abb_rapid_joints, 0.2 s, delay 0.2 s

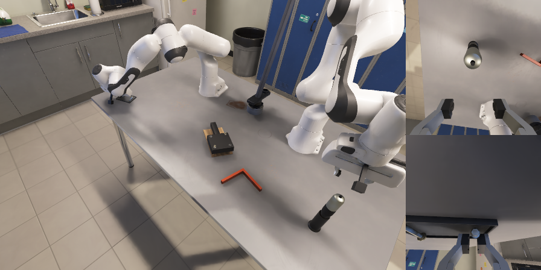R joints 13 62 -49 99 26 54 110, 553 -713 20, -41 -22 -88, 48 -88 0, 11. L joints -40 -18 4 146 2 52 -22, 405 603 282, 0 0 -100, 25 -97 0, 56. Camera 1023 556 841, -51 -51 -69, -72 69 2
T_ROB_R: MoveAbsJ [13.3,62.1,-49.0,98.7,25.5,54.4,109.7], vmax, fine, tool0;
T_ROB_R: g_MoveTo 10.8;
T_ROB_L: MoveAbsJ [-39.7,-18.2,4.4,146.1,1.9,51.9,-22.0], vmax, fine, tool0;
T_ROB_L: g_MoveTo 56.0;

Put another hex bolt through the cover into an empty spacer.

T_ROB_R: MoveAbsJ [13.2,62.3,-48.9,98.6,25.6,54.2,109.7], vmax, fine, tool0;
T_ROB_R: g_MoveTo 0.0;
